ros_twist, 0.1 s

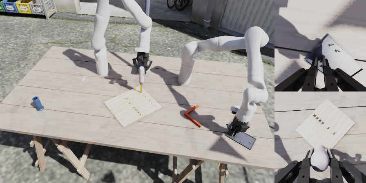R 254 17 206, 35 -1 -94, -6 -100 -1, 35. L 530 616 28, -1 0 -100, -17 98 0, 11. Camera 1323 159 1017, -72 -12 -68, -16 99 0

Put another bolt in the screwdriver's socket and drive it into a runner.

right_twist: {linear: {x: 0.003, y: -0.004, z: -0.005}, angular: {x: 0.00, y: 0.00, z: 0.00}}
right_gripper: {position: 0.025}
left_twist: {linear: {x: 0.000, y: 0.000, z: 0.000}, angular: {x: 0.00, y: 0.00, z: 0.00}}
left_gripper: {position: 0.011}
